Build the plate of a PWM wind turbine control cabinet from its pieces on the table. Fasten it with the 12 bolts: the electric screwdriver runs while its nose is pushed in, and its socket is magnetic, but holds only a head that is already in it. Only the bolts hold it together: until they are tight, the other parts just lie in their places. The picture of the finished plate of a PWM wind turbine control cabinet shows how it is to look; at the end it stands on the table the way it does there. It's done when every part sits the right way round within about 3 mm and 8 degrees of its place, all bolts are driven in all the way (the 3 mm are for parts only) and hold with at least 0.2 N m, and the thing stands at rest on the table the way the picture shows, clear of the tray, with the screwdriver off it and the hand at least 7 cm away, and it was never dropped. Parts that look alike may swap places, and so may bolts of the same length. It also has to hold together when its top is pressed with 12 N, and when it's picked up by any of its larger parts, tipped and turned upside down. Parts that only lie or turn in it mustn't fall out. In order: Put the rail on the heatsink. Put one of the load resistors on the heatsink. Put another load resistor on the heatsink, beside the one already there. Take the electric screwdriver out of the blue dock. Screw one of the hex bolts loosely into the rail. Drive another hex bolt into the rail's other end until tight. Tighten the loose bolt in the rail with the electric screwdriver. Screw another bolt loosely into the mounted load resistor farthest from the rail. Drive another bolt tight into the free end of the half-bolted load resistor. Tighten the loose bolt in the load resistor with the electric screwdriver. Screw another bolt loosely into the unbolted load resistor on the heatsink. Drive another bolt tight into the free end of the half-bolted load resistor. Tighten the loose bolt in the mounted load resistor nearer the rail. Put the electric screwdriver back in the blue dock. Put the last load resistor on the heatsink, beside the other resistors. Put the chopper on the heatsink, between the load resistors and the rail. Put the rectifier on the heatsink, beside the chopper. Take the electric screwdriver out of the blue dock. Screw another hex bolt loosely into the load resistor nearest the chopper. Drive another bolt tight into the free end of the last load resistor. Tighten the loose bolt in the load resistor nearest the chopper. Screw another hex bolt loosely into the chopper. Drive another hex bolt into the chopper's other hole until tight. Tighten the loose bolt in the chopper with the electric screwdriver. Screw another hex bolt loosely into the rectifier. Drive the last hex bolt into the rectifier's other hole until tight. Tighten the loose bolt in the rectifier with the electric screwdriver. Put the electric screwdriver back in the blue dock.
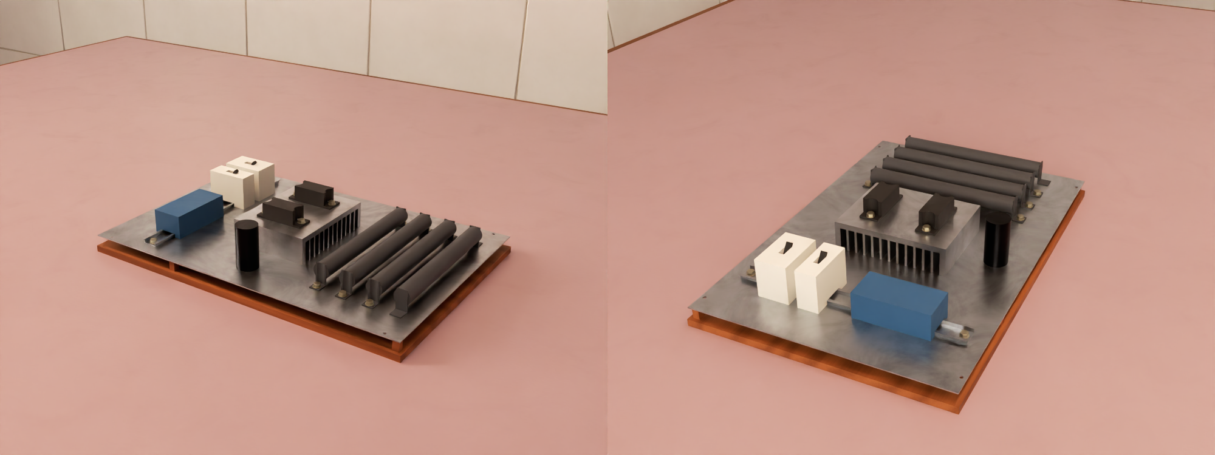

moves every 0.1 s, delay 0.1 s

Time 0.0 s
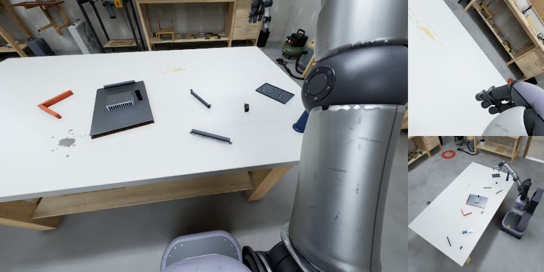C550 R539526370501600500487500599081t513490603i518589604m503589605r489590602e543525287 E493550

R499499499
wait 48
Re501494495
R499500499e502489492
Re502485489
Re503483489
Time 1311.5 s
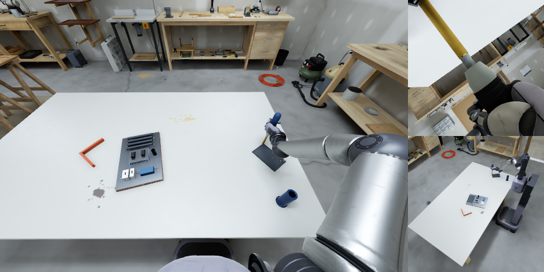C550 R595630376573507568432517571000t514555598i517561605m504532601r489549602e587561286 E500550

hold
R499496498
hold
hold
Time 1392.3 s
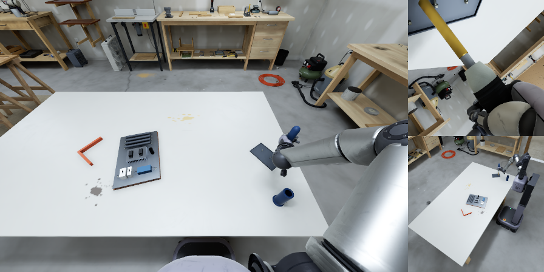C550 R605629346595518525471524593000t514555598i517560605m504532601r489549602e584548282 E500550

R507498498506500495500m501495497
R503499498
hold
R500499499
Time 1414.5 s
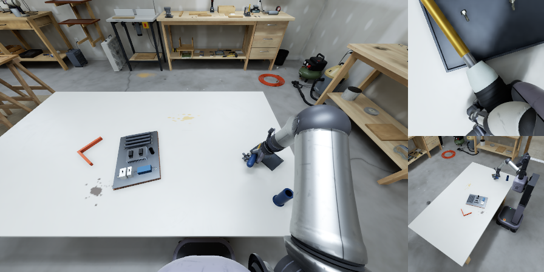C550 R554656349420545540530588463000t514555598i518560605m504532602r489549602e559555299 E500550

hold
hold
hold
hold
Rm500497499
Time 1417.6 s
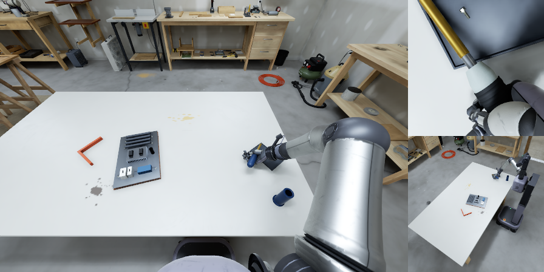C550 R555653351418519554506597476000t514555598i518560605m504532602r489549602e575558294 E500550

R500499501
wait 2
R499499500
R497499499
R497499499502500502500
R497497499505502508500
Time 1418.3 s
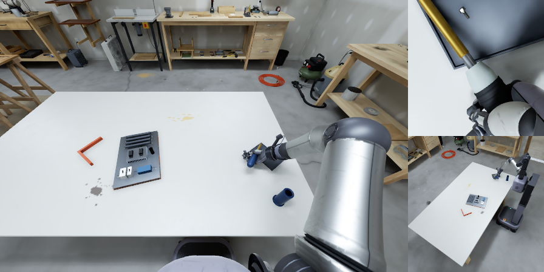C550 R555653351418519554506597476000t514555598i518560605m504532602r489549602e575558294 E500550

R500495500507504510500
R502495501
R503496501503502505500
R502498501
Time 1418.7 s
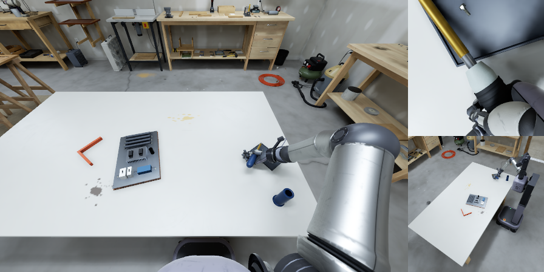C550 R555652351419509558497598482000t514555598i518560605m504532602r489549602e579560291 E500550

Rt503513492
R501499501
hold
R500499501500499499500
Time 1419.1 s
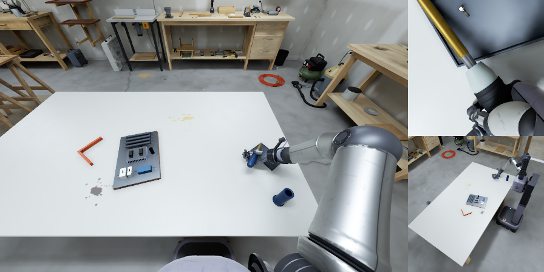C550 R555651351419506559495598483000t514555598i518560605m504532602r489549602e581561291 E500550

hold
hold
R499499500
R497499499500499500500
R497498499503501504500
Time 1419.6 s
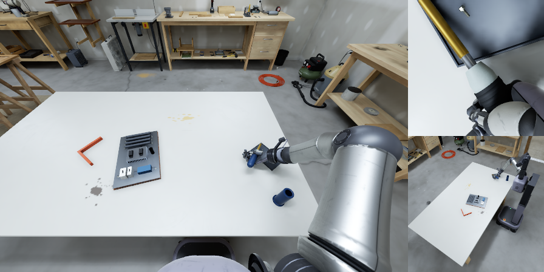C550 R555651351419506559495598483000t514555598i518560605m504532602r489549602e581561291 E500550

R499496500506504509500
R501495501506504510500
R503496502
R502497502502501503500
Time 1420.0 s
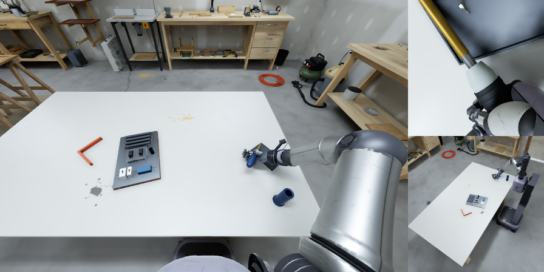C550 R555651351421498561488598488000t514555598i518560605m504532602r489549602e584563289 E500550

hold
hold
hold
hold
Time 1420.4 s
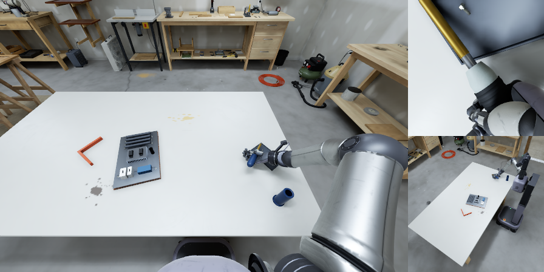C550 R556650352422494562485598490000t514555598i518560605m504532602r489549602e585564289 E500550

hold
hold
hold
R499500499
R498499498501499501500
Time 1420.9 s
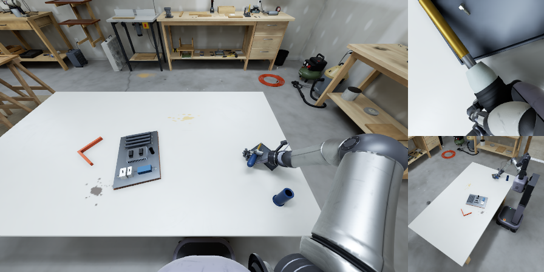C550 R556650352422494562484598490000t514555598i518560605m504532602r489549602e585564289 E500550

R498498499504501506500
R500496499507504510500
R502496500506504509500
R503496501
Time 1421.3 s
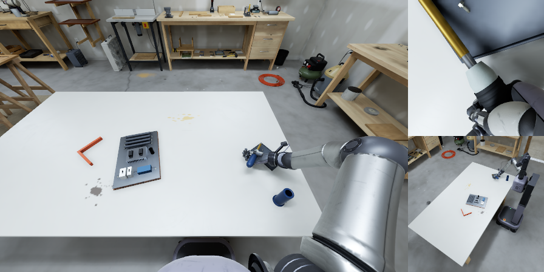C550 R556650351423488563480598493000t514555598i518560605m504532602r489549602e587566287 E500550

hold
R501499501501500501500
hold
hold
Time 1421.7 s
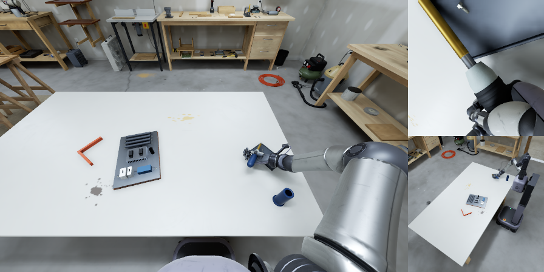C550 R557649352426482565474597497000t514555598i518560605m504532602r489549602e589568286 E500550

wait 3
R500499501
R498499500
R497499499
R497498498i499493499
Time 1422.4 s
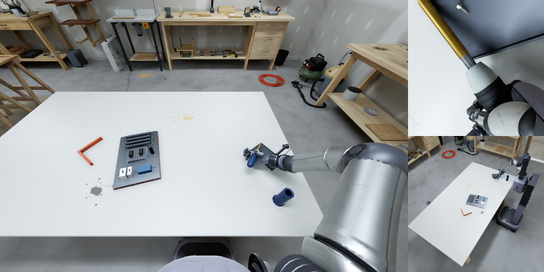C550 R557649352426482565474597498000t514555598i518560605m504532602r489549602e589568286 E500550

R497498497499499499500
R498498496497498496500
R498498496495496493500
R497500497492494489500
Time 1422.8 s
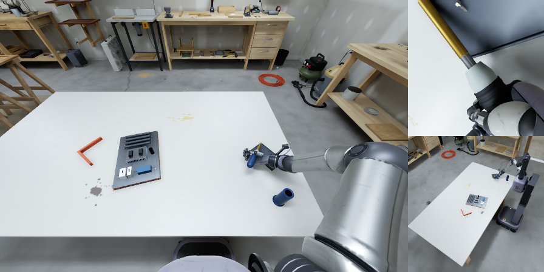C550 R556649351425483564475597497000t514555598i517560605m504532602r489549602e588567286 E500550

R496501498489492485500e481480511
R496503499487492483500
R497503499487492482500
R498503498487492481500
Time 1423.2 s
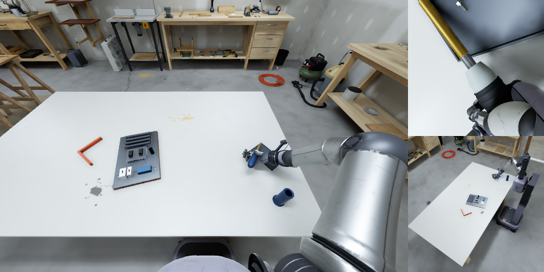C550 R555650350420500559489598485000t514555598i517560605m504532601r489549602e583562289 E500550

R498504497487491481500
R498504498487491481500
R499504498487491481500
R499503498487491481500
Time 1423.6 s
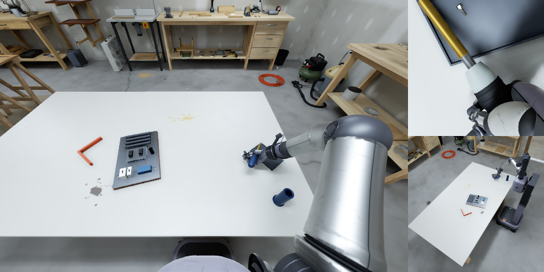C550 R554652349417524550510595471000t514555598i517560605m504532601r489549602e572556294 E500550

R499503497487491481500
R499503497487491481500
R499503497488492482500t502513492
R500502497490493485500
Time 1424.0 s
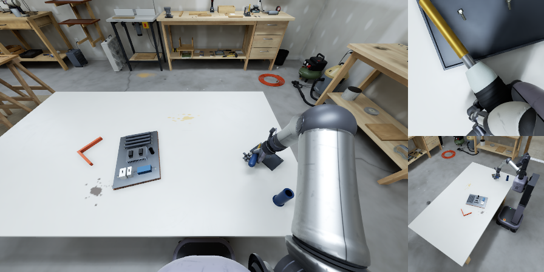C550 R555654348420547537532586460000t514555598i517560605m504532601r489549602e559554299 E500550

R500501498492495489500
R500501500
R500502502
R501501503m501496498
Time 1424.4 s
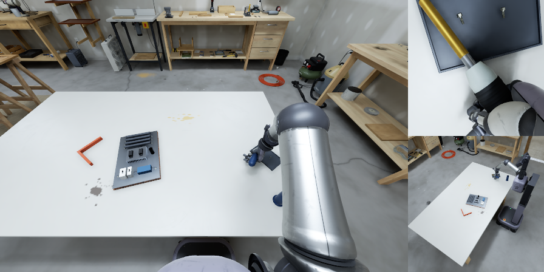C550 R555656348425561527546576455000t514555598i517560605m504532601r489549602e550555301 E500550

R502500503
hold
R501499502501500500500
R500499502505502504500
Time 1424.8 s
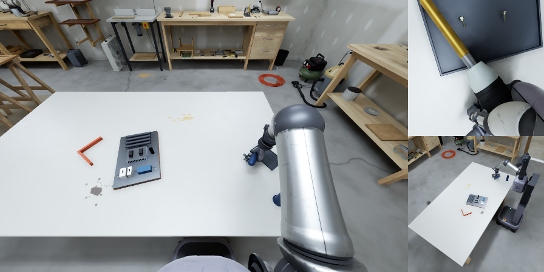C550 R556656349426562526547576454000t514555598i517560605m504532602r489549602e550557302 E500550

R499499503509504509500
R500498503511506513500
R500497503512507514500
R501496503512507515500m501496497
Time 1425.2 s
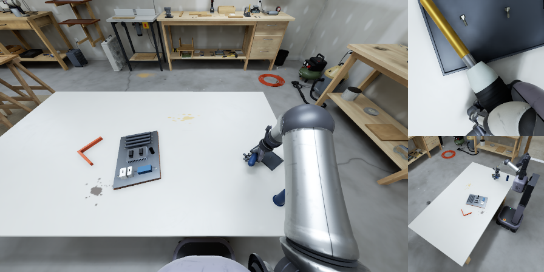C550 R555656349423554533539582458000t514555598i517560605m504532602r489549602e555556301 E500550

R500495503512507515500
R501495503512507516500
R500495502511506514500
R499496501508504510500
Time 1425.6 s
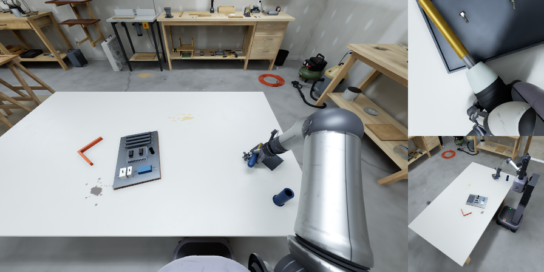C550 R555655350419536546522592467000t513555598i517560605m504532601r489549602e566556298 E500550

R497497499505502507500
R497497500505502506500
R498497500505502507500
R501497501
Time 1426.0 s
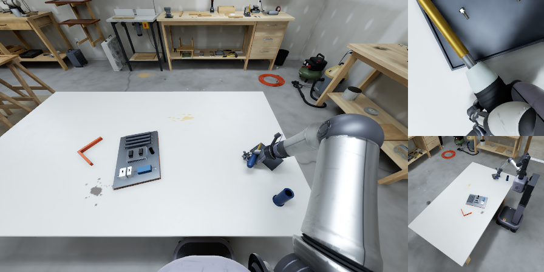C550 R555654350418524552511596473000t513555598i517560605m504532601r489549602e572557295 E500550

R502497501t503513492
R502498501m500497498
Rm500497499
hold
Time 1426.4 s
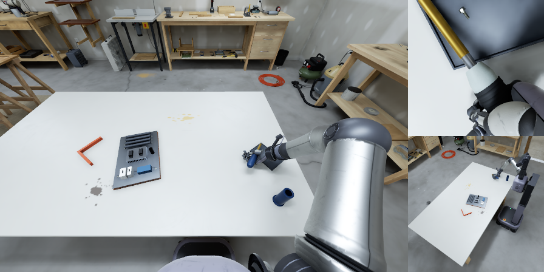C550 R555653351418519554506597476000t514555598i517560605m504532601r489549602e575558294 E500550

hold
Rm501495497
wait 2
R500499500
R498499499m501496498
R497498499502501503500
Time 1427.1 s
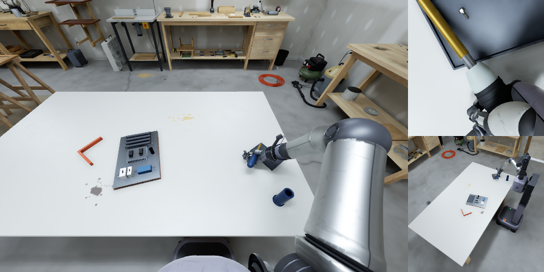C550 R555653351418519554506597476000t514555598i517560605m504532602r489549602e575558294 E500550

R497496499506503508500
R499495500507504510500
R502495501505503508500
R503496501
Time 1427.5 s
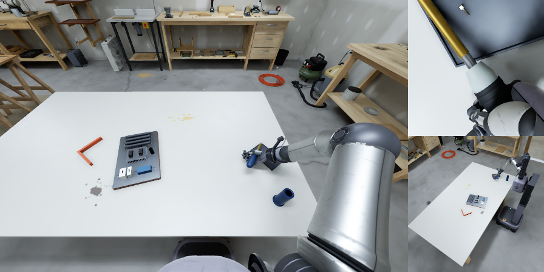C550 R555652351419509558498598481000t514555598i517560605m504532602r489549602e579560291 E500550

hold
hold
R500499501
hold
hold
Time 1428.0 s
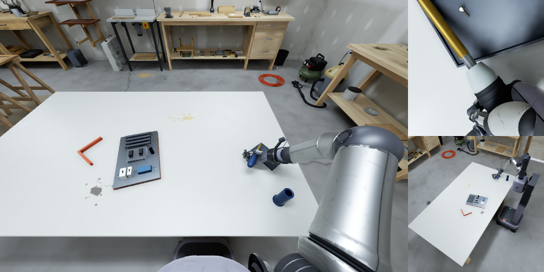C550 R555651351419506559495598483000t514555598i517560605m504532602r489549602e581561291 E500550

hold
hold
R499499500
R498498499
R498497498503501504500
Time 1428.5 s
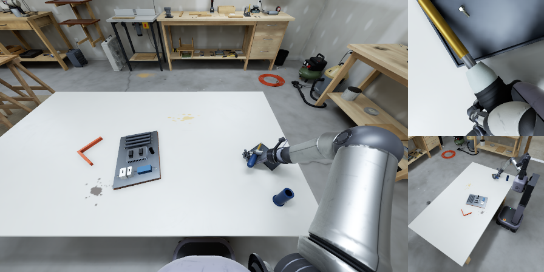C550 R555651351419506559495598483000t514555598i517560605m504532602r489549602e581561291 E500550

R499495498507504510500
R501495499507504510500
R502496501
R502497502502501503500
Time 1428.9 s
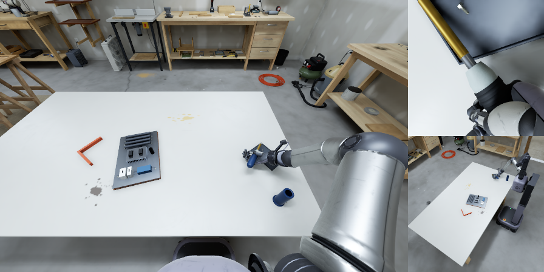C550 R555650351421496562486598489000t514555598i517560605m504532602r489549602e584563288 E500550

hold
hold
hold
hold
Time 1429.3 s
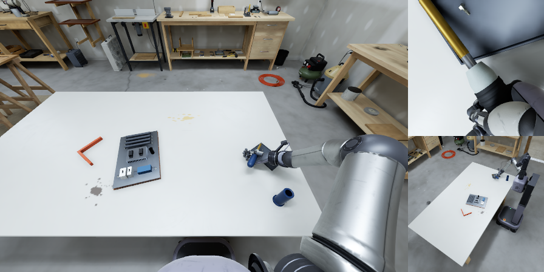C550 R556650352422494562484598490000t514555598i517560605m504532602r489549602e585564288 E500550

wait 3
R498500499i500493499
R497499498501500501500
R498498499504502506500
R500496500507504510500
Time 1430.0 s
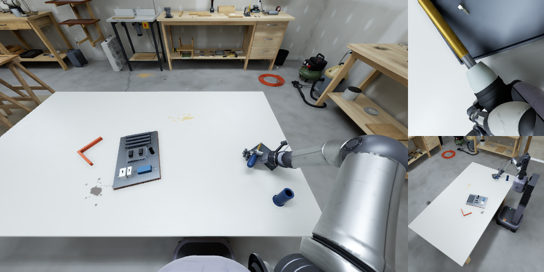C550 R556650351422493562483598491000t514555598i517560605m504532602r489549602e586564288 E500550

R503496501506504509500
R504496501t503512492
hold
hold
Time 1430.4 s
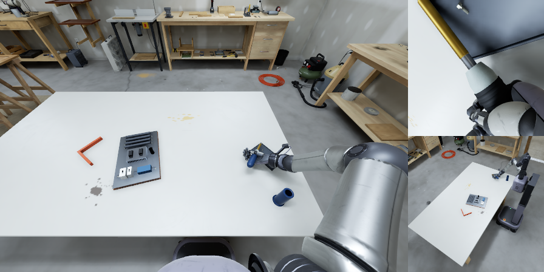C550 R556649352426482565475597497000t514555598i517560605m504532602r489549602e589568286 E500550

Rt502511494i500493498
Rt502510494
hold
Rt503513492i500494499
Rt503512493
hold
R498499500
R497499499e503501497
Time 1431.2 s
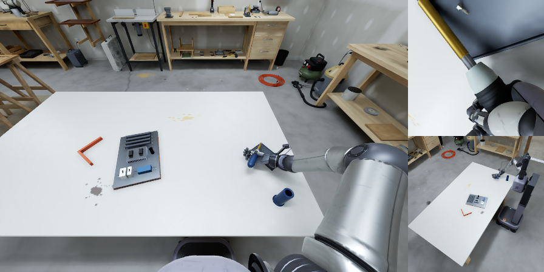C550 R557648352426482565474597497000t514555599i518560605m504532602r489549602e589568286 E500550

R497498498t503513492
R498498497499498498500
R498497497497497496500
R497499497494496492500
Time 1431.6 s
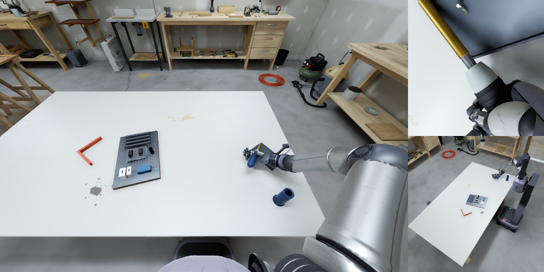C550 R556648351425483564475597497000t514555598i518560605m504532602r489549602e590568284 E500550

R496500498491494488500
R496502498489493485500
R497503498488492482500
R498504498487491481500
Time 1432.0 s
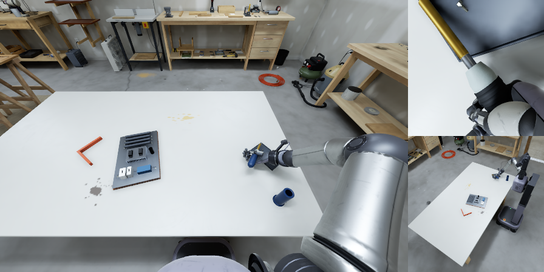C550 R555649350420498560487598486000t514555598i518560605m504532602r489549602e586563287 E500550

R498503498487491481500
R498503498487491481500
R499503498487492482500
R499503498487492481500
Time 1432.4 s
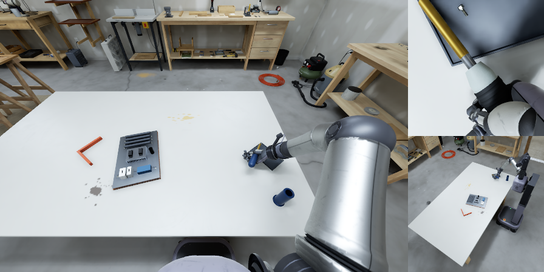C550 R555651349417523551509596472000t514555598i518560605m504532602r489549602e575556293 E500550

R499503498487491481500
R499503497487491481500
R499503497487491481500
R500503497488492483500
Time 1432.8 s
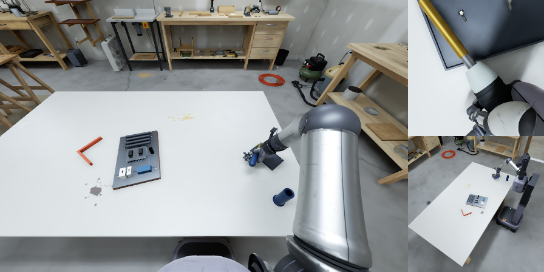C550 R555653349419545538531587461000t514555598i518560605m504532602r489549602e562554298 E500550

R500502497490493486500
R500501498493495490500
R499502500
R500503501498499497500
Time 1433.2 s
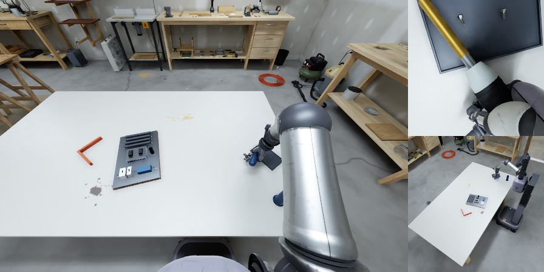C550 R555655348425560527546577455000t514555598i518560605m504532602r489549602e551555301 E500550

R501502502
R502500502
R502499502t502512493
hold
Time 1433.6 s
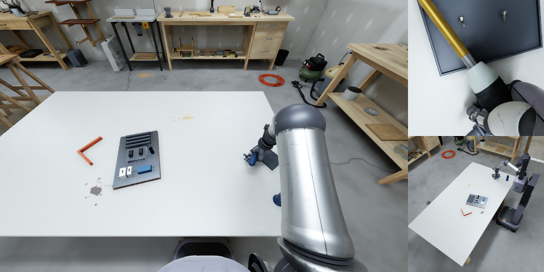C550 R556656349426562526547576454000t514555598i518560605m504532602r489549602e550556302 E500550

hold
Rt503513492
Rt503514491
hold
Rt503512493m501496497
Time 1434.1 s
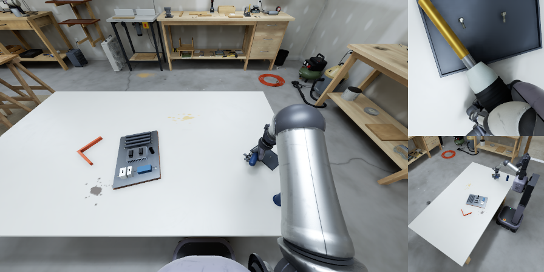C550 R556656349426562526547576454000t514556598i518560605m504532602r489549602e550556302 E500550

R499500500
R497500499
R496499499503501503500t503513492
R497498501508504508500
R499498502509504509500m500497499
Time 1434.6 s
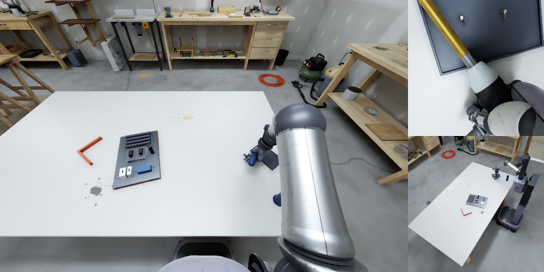C550 R555656348425560528545577455000t514555599i518560605m504532601r489549602e550556302 E500550

R501497502
R502498502503501503500
Rm501495497
R501499502
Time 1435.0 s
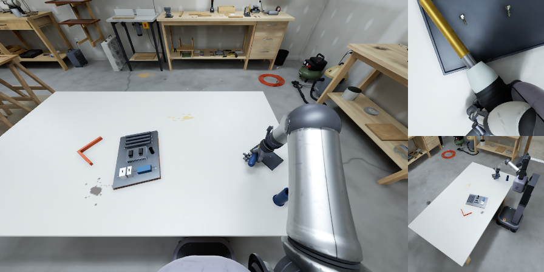C550 R555656349423553535538583459000t514555598i518560605m504532602r489549602e555555301 E500550

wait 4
R500499501
R499499500
R497499499501500501500
R497498500504502505500
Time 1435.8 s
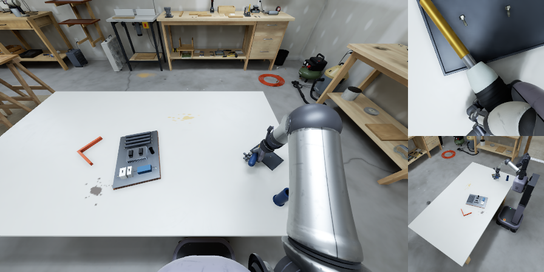C550 R555655349423553535538583459000t514555598i518560605m504532601r489549602e556555301 E500550

R497497501508504509500
R500497502507503509500
R502497502505502506500
hold
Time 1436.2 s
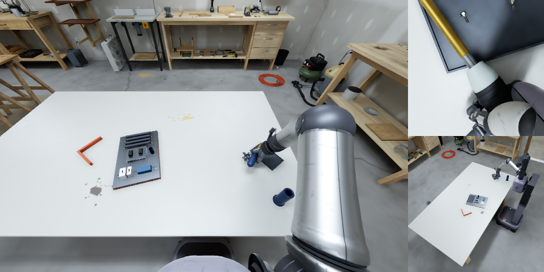C550 R555655350420543541529588464000t514555598i518560605m504532601r489549602e560554299 E500550

hold
Rm500496498
hold
hold
hold
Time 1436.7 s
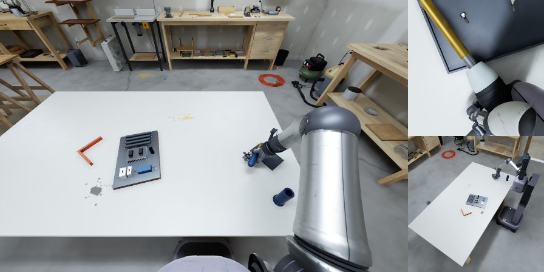C550 R555655350420542543527589464000t514555598i518560605m504532602r489549602e563555298 E500550

Ri499493499m501495497
R500499501
R498499500
R497498499501500502500
R497497500505502507500
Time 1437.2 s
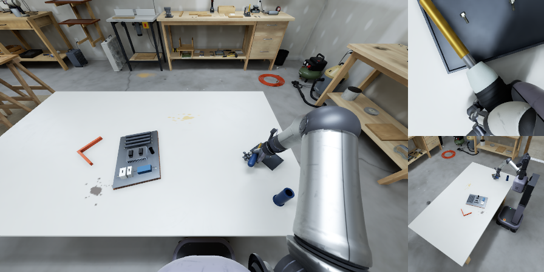C550 R555655350420542543527589465000t514555598i517560605m504532602r489549602e563555298 E500550

R499496500507504510500m501496498
R501497501506503508500e524504492
R502498501
Rm501496497
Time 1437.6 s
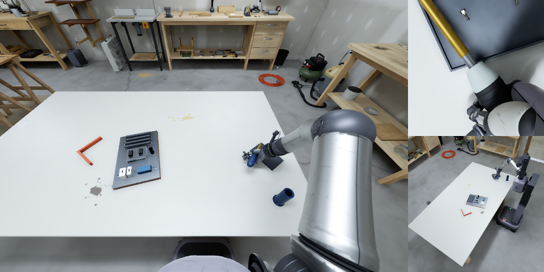C550 R555654350418532548518593469000t514555598i517560605m504532602r489549602e568555296 E500550

hold
hold
R501499501
hold
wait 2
